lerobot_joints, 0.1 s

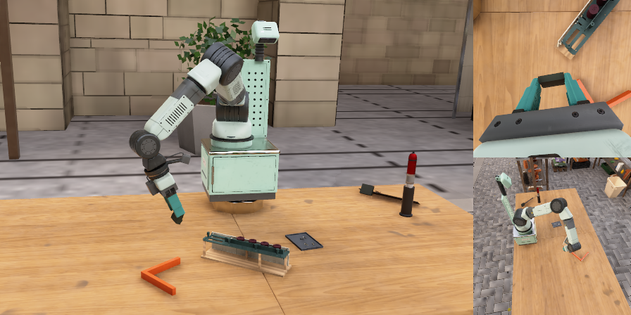R joints 14 56 -38 96 48 69 3, 376 -267 141, -10 40 -91, 98 22 -1, 48. Camera 1821 -398 693, -94 20 -26, 20 98 3
{"j1.pos": 13.7, "j2.pos": 56.2, "j3.pos": -37.8, "j4.pos": 96.5, "j5.pos": 47.7, "j6.pos": 68.7, "j7.pos": 2.5, "grip.pos": 51}

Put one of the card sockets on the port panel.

{"j1.pos": 13.5, "j2.pos": 58.2, "j3.pos": -35.2, "j4.pos": 91.1, "j5.pos": 43.7, "j6.pos": 75.1, "j7.pos": 1.1, "grip.pos": 41}
